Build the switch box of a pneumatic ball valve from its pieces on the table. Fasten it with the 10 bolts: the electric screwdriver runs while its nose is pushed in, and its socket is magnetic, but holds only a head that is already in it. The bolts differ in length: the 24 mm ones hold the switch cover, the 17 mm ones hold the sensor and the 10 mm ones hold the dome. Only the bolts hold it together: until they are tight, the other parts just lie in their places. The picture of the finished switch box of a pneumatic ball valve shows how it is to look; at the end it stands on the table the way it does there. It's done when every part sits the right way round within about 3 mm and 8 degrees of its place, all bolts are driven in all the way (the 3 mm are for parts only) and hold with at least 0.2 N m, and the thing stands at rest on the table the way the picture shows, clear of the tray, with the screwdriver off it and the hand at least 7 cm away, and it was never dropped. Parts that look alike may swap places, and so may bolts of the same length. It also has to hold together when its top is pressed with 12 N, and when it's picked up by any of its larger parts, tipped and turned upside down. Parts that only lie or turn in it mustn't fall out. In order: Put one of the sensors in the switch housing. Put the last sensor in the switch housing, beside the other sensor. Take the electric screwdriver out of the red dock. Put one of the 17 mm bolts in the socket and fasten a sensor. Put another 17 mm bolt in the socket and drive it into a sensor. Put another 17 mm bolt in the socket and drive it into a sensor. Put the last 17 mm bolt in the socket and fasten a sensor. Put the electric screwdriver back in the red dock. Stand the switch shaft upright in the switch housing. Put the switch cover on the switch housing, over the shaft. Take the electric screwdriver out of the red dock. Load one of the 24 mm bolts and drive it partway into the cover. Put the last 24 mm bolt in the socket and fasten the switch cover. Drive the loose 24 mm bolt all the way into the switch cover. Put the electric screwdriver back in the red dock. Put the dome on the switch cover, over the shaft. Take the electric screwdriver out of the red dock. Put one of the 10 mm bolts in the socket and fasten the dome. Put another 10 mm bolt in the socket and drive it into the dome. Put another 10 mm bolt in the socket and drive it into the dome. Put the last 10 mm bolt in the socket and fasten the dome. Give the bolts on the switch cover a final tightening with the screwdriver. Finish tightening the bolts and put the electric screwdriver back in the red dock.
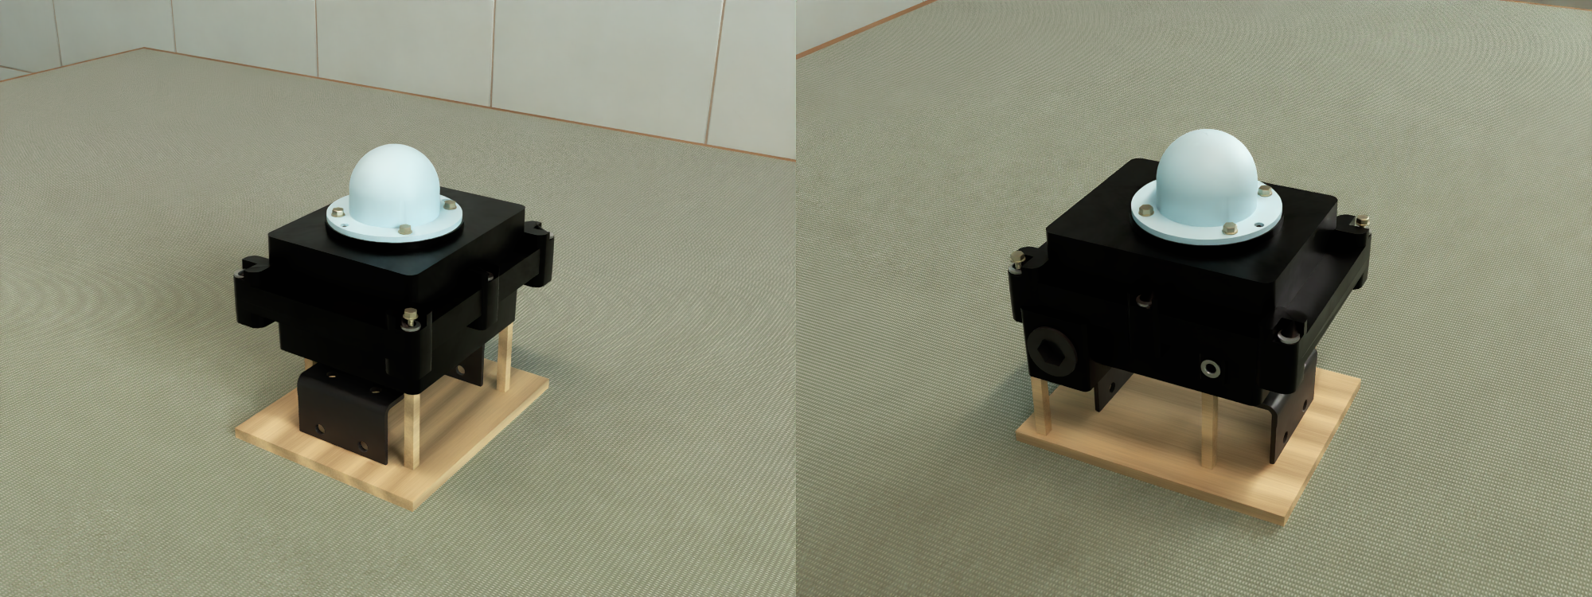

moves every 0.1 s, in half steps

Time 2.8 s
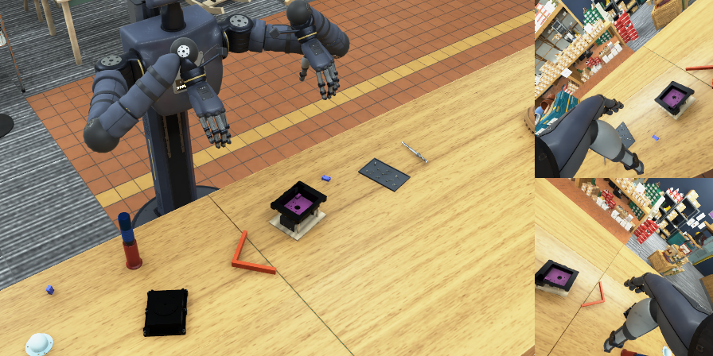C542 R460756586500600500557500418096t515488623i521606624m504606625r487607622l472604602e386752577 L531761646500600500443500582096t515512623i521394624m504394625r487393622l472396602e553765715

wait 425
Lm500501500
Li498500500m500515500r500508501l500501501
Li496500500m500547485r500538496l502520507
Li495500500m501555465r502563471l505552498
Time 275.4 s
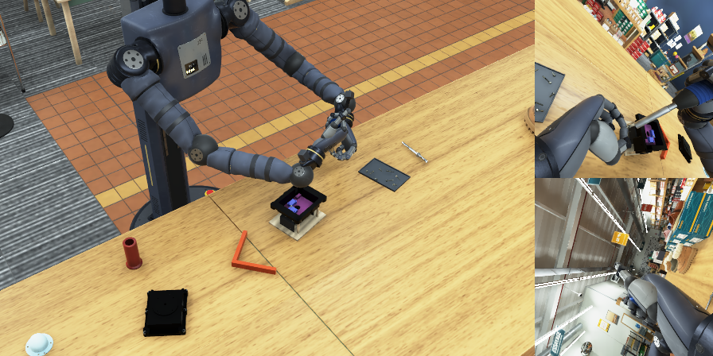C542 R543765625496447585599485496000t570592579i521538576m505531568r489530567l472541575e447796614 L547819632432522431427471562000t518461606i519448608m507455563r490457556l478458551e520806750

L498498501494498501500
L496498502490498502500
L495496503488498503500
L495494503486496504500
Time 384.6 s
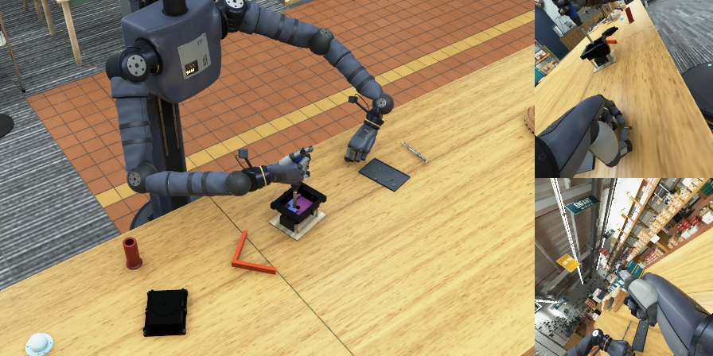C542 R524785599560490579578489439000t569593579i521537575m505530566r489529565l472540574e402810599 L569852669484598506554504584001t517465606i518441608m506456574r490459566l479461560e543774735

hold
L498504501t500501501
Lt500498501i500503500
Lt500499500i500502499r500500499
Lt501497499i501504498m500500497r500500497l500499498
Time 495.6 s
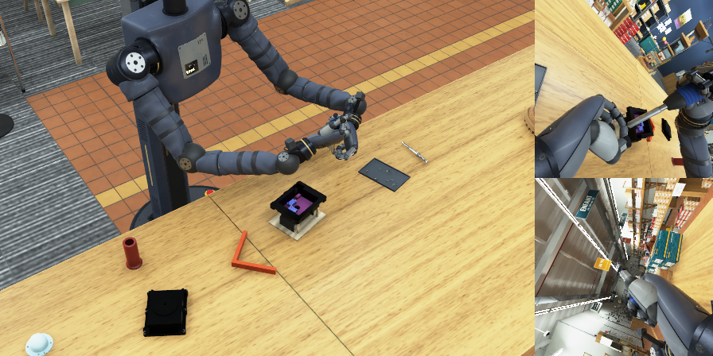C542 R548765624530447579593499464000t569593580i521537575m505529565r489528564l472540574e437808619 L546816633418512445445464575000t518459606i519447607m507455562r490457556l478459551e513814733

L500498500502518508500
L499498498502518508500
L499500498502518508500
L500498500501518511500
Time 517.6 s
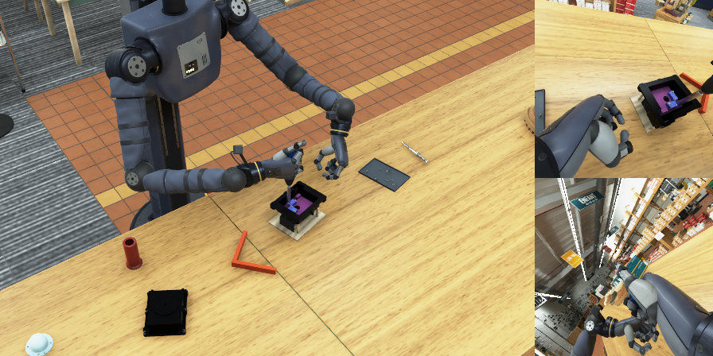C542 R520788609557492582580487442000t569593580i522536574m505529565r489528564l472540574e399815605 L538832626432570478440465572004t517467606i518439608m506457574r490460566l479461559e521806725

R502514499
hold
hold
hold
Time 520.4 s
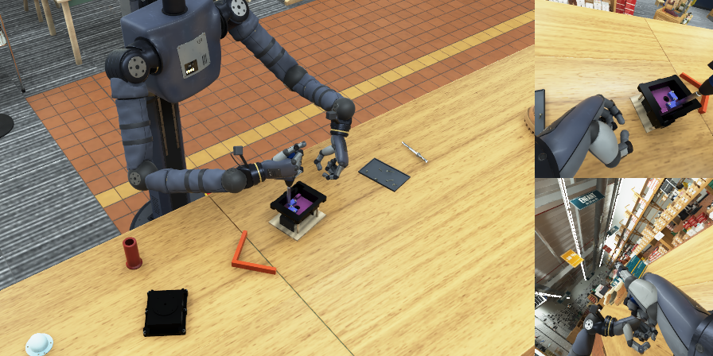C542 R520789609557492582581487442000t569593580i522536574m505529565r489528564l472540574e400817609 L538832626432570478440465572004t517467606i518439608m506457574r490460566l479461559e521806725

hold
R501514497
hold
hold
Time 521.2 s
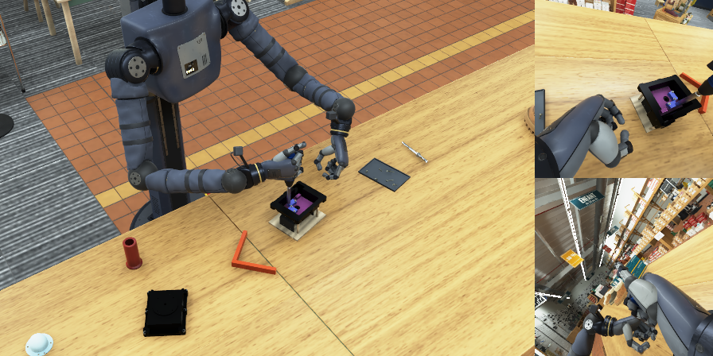C542 R520790609557492582580487442000t569593580i522536574m505529565r489528564l472540574e400818609 L538832626432570478440465572004t517467606i518439608m506457574r490460566l479461559e521806725

hold
hold
R501514497
Rm500503494r499502495l500500497
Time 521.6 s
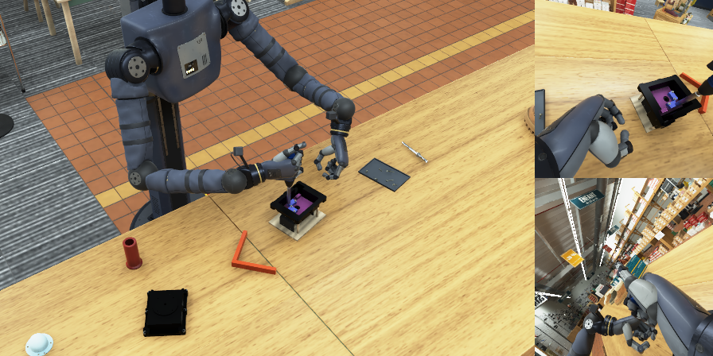C542 R520790609557492582581487443000t569593579i522536574m505529565r489528564l472540574e400817609 L538832626432570478440465572004t517467606i518439608m506457574r490460566l479461559e521806725

hold
R502516499
hold
hold
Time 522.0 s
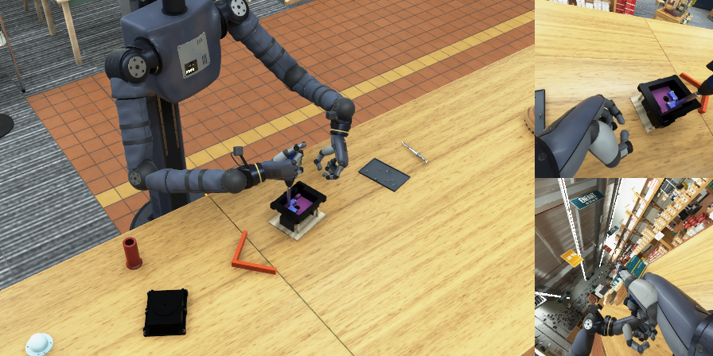C542 R520790609557492582581487442000t569593579i522536574m505529564r489528564l472540574e400817609 L538831626432570478440465572004t517467606i518439608m506457574r490460566l479461559e521806725

R501514497
R499510494
R497500493
R496482495
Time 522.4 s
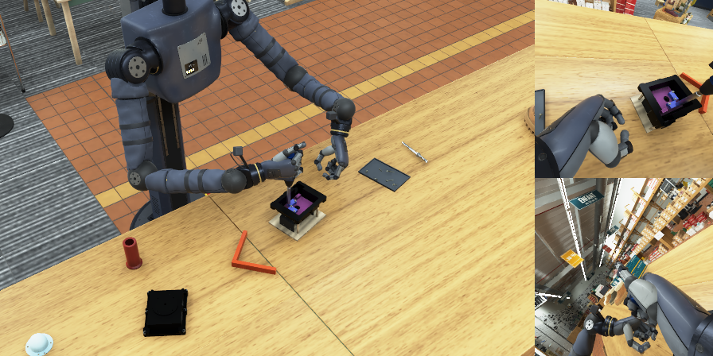C542 R520789608557491582581487442000t569593579i522536574m505529564r489528564l472540574e400817609 L538832626432570478440465572004t517467606i518439608m506457574r490460566l479461559e521806725

R496472497
R496470497
R497480499
hold
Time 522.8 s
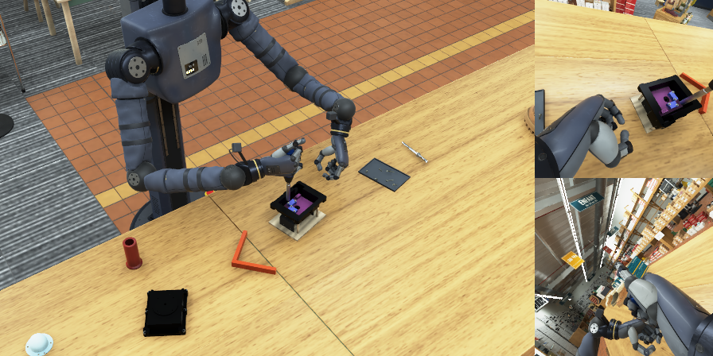C542 R519784608557490581581488442000t569593580i522536574m505529564r489528563l472540574e400816607 L538832626432570478440465572004t517467606i518439608m506457574r490460566l479461559e521806725

R501496502
hold
L498500501
hold
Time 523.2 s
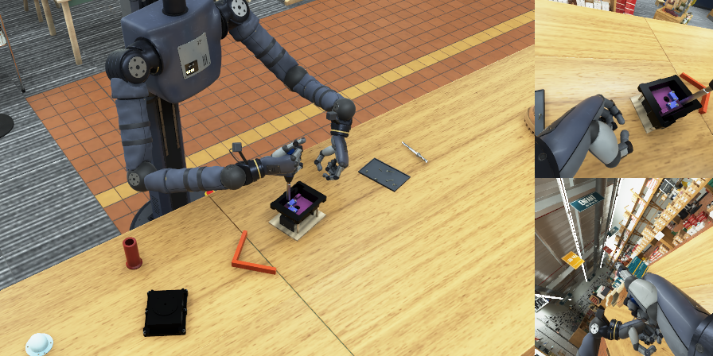C542 R519784608557490581580488442000t569593580i522536574m505529564r489528563l472540574e400816607 L538832626432570478440465572004t517467606i518439608m506457574r490460566l479461559e521806725

R500498500
hold
hold
hold
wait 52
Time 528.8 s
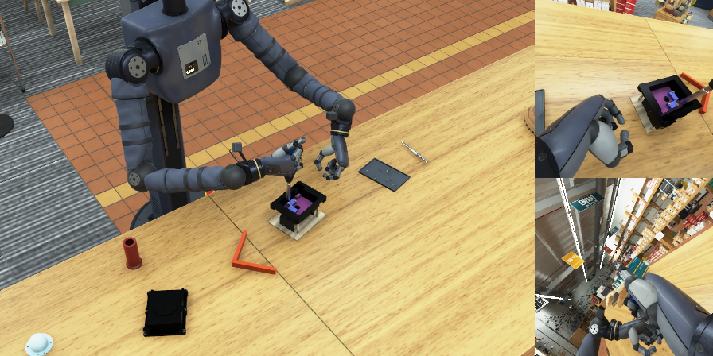C542 R519784608557490581580488442000t569593580i522536574m505529564r489528563l472540574e400816607 L538832626432570478440465572004t517467606i518439608m506457574r490460566l479461559e521806725

R496490500
R492476497
R474464488498504501500
R451460477498506501500e449482471
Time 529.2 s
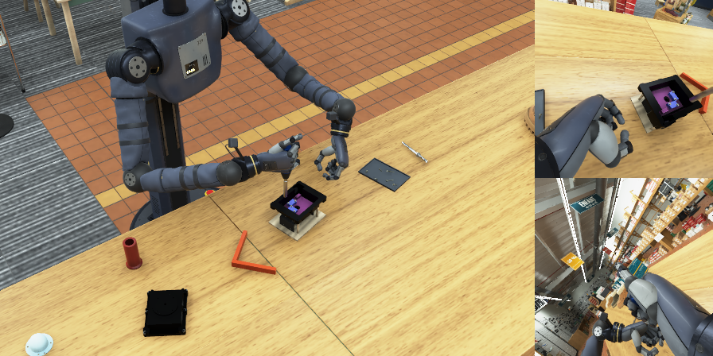C542 R516779606559490580579488440000t569593580i522536574m505529564r489528563l472540574e397815604 L538832626432570478440465572004t517467606i518439608m506457574r490460566l479461559e521806725

R427462468500506500500
R411464462500506500500
R404472461498508501500e408480488
R404476461498508501500
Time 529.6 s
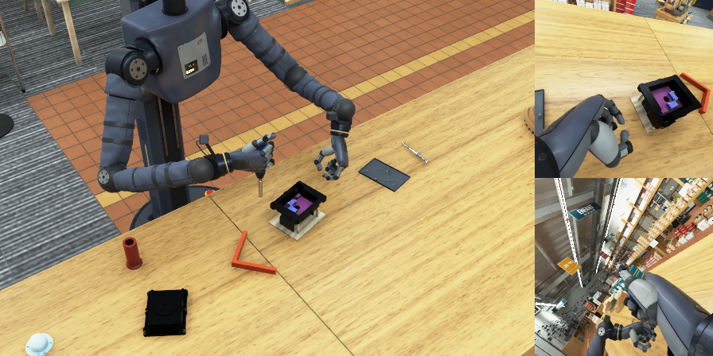C542 R497772597564490577576488436000t569593580i522536574m505529564r489528563l472539574e380811600 L538832626432570478440465572004t517467606i518439608m506457574r490460566l479461559e521806725

R404482461500508500500
R404484461499510498500
R404486461497510499500
R402488460500508500500
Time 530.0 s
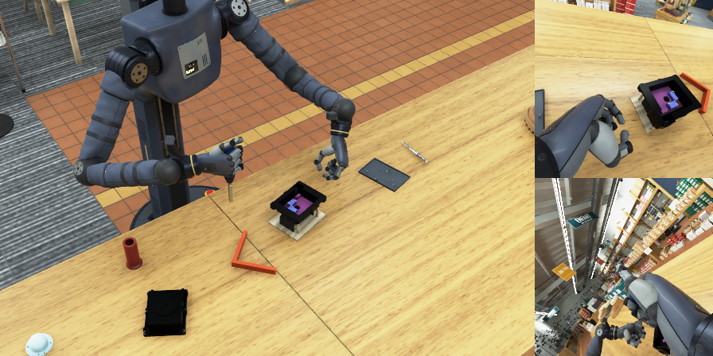C542 R476769588569490571570488430000t569593580i522536574m505529564r489528563l472539574e362808604 L538832626432570478440465572004t517467606i518439608m506457574r490460566l479461559e521806725

R402490460500508500500
R403492458500510500500e442492541
R405494454500510500500
R408496455497508499500
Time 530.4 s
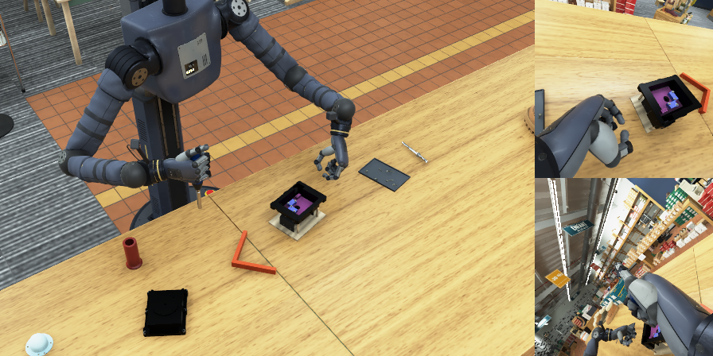C542 R455767579575490566565488425000t569593580i522536574m505529564r489528563l472539574e349806613 L538832626432570478440465572004t517467606i518439608m506457574r490460566l479461559e521806725

R407500458497508499500e468498540
R404504457500510500500
R402504460500510500500
R401506463500508500500
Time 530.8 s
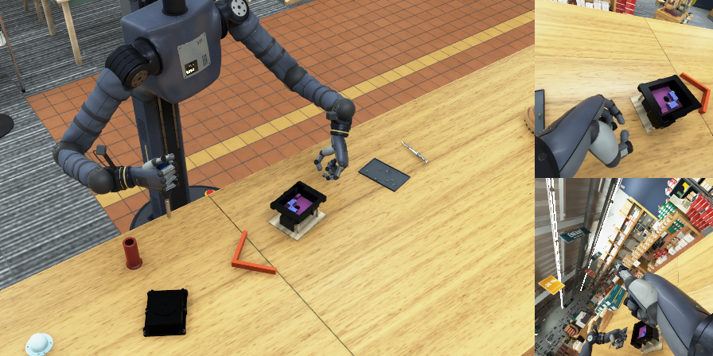C542 R435768570579490560559488420000t569593580i522536574m505529564r489528563l472539574e342805622 L538832626432570478440465572004t517467606i518439608m506457574r490460566l479461559e521806725

R403512464500508500500
R406522465499508498500e486500527
R413530466497506499500
R422534466498506501500
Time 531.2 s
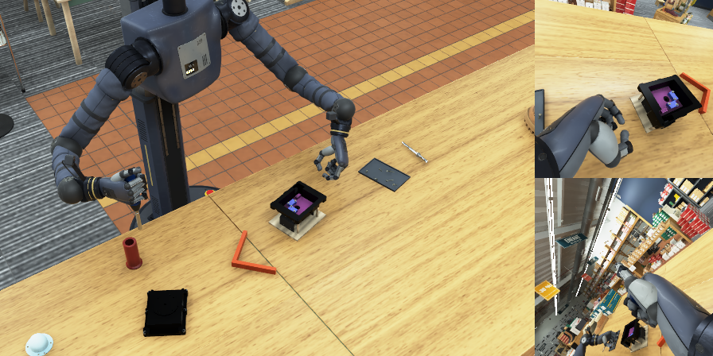C542 R416773562583490555554487417000t569593580i522536574m505529564r489528563l472539574e339806627 L538832626432570478440465572004t517467606i518439608m506457574r490460566l479461559e521806725

R444534475
R474536488500502500500
R494526496
R500512500
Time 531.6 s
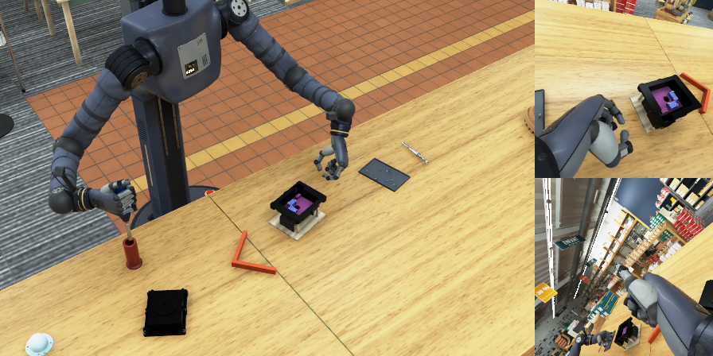C542 R411779559584490554553488416000t569593580i522536574m505529564r489528563l472539574e340807629 L538832626432570478440465572004t517467606i518439608m506457574r490460566l479461559e521806725

hold
hold
hold
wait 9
R498508501
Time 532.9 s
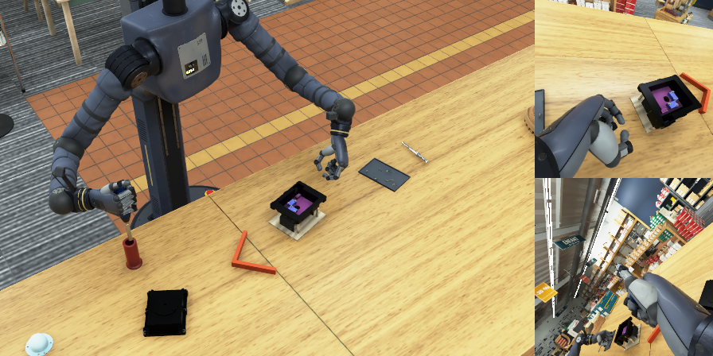C542 R411780559584490554553487416000t569593580i522536574m505529564r489528563l472539574e340807629 L538832626432570478440465572004t517467606i518439608m506457574r490460566l479461559e521806725

R494526501
R493546499
R495560498e511510508
R496566497
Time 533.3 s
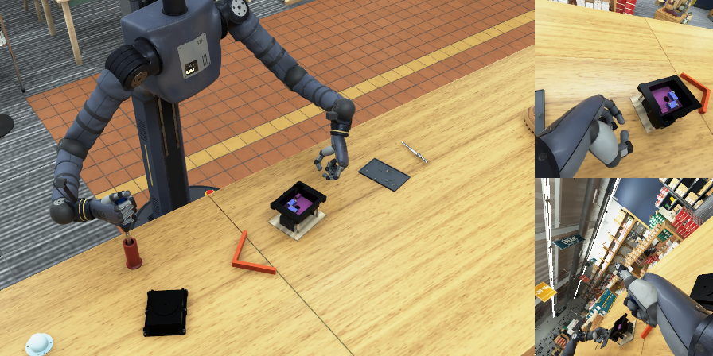C542 R409791559584490554553488416000t569593580i522536574m505529564r489528563l472539574e342809630 L538832626432570478440465572004t517467606i518439608m506457574r490460566l479461559e521806725

R497566499
R500556500
R500540500
R500526500
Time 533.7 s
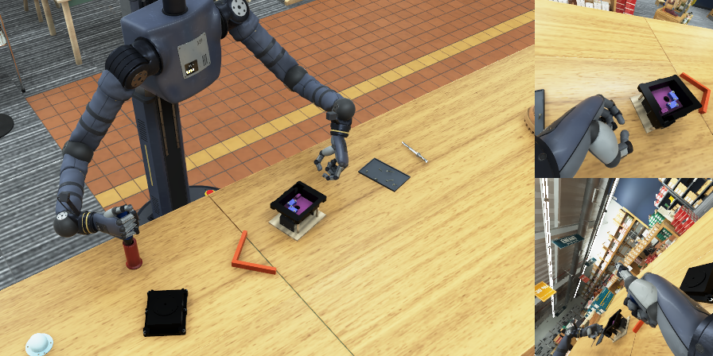C542 R409802558584490554553487416000t569593580i522536574m505529564r489528563l472539574e346812631 L538832626432570478440465572004t517467606i518439608m506457574r490460566l479461559e521806725

R499520503
R498514501
R497506499
hold
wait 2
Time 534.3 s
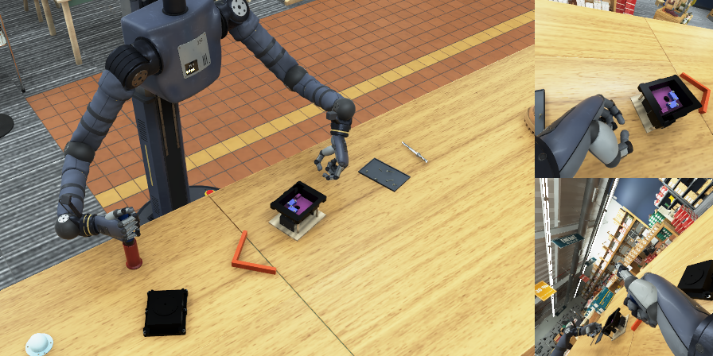C542 R409804559583490554553487416000t569593580i522536574m505529564r489528563l472539574e347813631 L538832626432570478440465572004t517467606i518439608m506457574r490460566l479461559e521806725

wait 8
R496502497500500500500t496502500i500501496m500502496r500502497l500500498
Ri500508510m500508516r500508515l500505505
Ri500527526m500528537r499528535l498519513
R496500497501500502500i501538528m500549543r498546538l497524515
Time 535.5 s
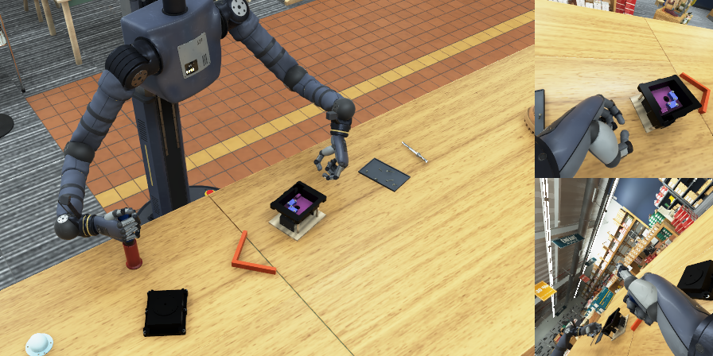C542 R409804559583490554553487416000t567594580i522544586m505536581r489535579l472545580e347813631 L538832626432570478440465572004t517467606i518439608m506457574r490460566l479461559e521806725

Ri501534519m500545530r498544526l497522510
Rt498502500i501519507m500526511r499526510l498512505
Rt498502500i501509501m499513502r500510502l499506501
hold
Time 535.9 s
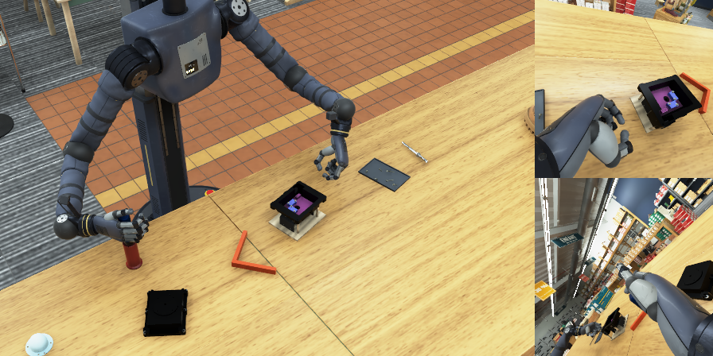C542 R409804558583490554553488416000t566595580i523578605m505580611r487578606l468567591e346812631 L538832626432570478440465572004t517467606i518439608m506457574r490460566l479461559e521806725

R500500496t498501500
R498496486t499500500i500501500m500501500
R493490470
R486484451t499500500
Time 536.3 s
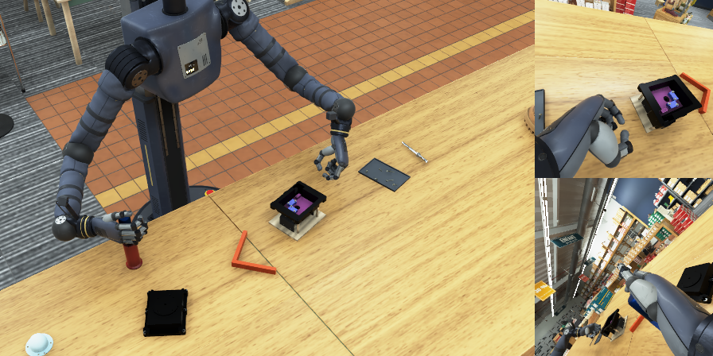C542 R408803555584490554553488416000t564596580i523580605m504584611r487578606l468568591e347811628 L538832626432570478440465572004t517467606i518439608m506457574r490460566l479461559e521806725

R481480436e501476437
R478474424t499500500
R478466422t501500500
R483454435
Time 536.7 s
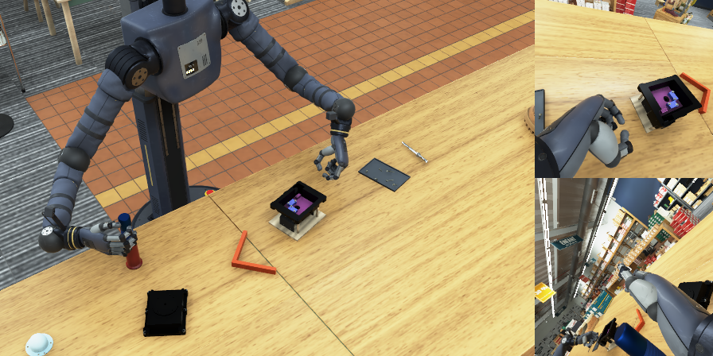C542 R403797540583490554553488416000t564596580i523580605m505584611r487579606l468568591e348805612 L538832626432570478440465572004t517467606i518439608m506457574r490460566l479461559e521806725

R490450456
R495456476
R498468487
R500482496
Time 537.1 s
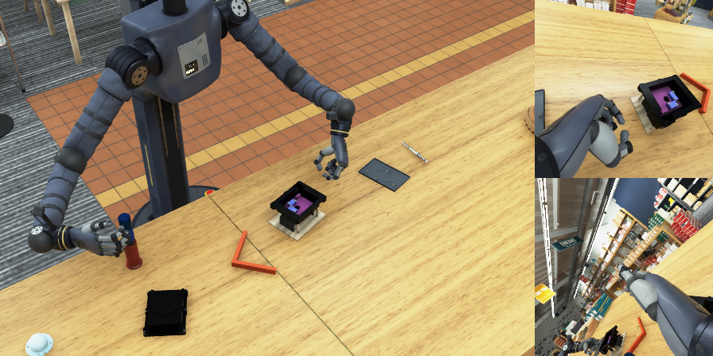C542 R402788533583490554553488416000t565596580i523580605m505584611r487579606l468568591e348800606 L538832626432570478440465572004t517467606i518439608m506457574r490460566l479461559e521806725

hold
hold
hold
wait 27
L503500501t500502501i500498500
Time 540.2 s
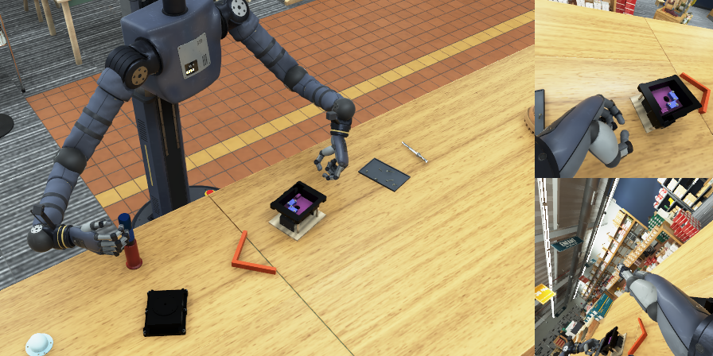C542 R402787533583490554553488416000t565596580i523580605m505584611r487579606l468568591e348800606 L538832626432570478440465572004t517467606i518439608m506457574r490460566l479461559e521806725

L513502509504496498500
L527502520506490495500t500502500
L546500536509484491500
L561502549513478490500
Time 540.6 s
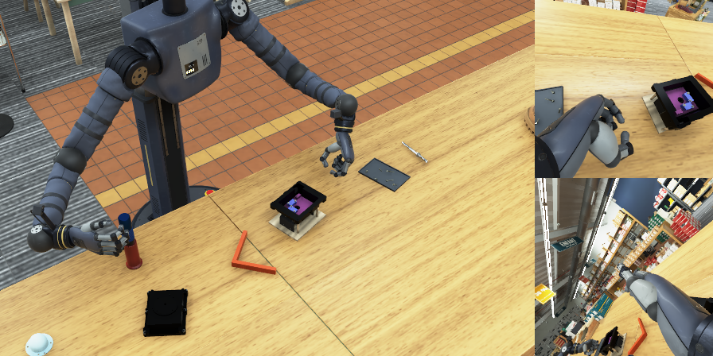C542 R402787533583490554553488416000t565596580i523580605m505584611r487579606l468568591e348800606 L546832631438574476432464564007t517469606i518437608m506456574r490460566l479461559e523805728

L568502554515474489500
L568500554516472488500
L569498553516472488500e520480533
L569498552516472488500
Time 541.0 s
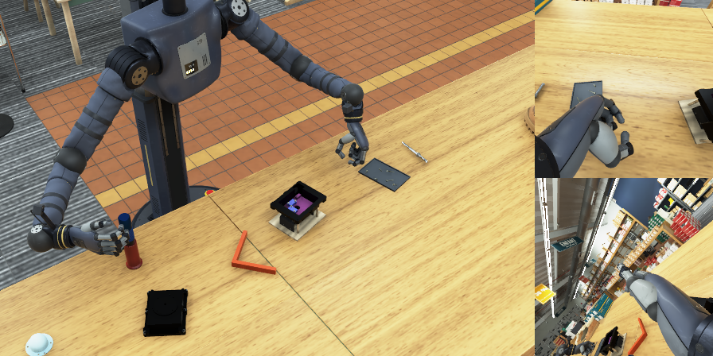C542 R402787533583490554553488416000t565596580i523580605m505584611r487579606l468568591e348800606 L561832643450582473418464544007t517469606i518437608m506456574r490460566l479461559e526802736

L566498551516472488500
L561498549516472486500
L559500550517472485500
L556500549518472487500
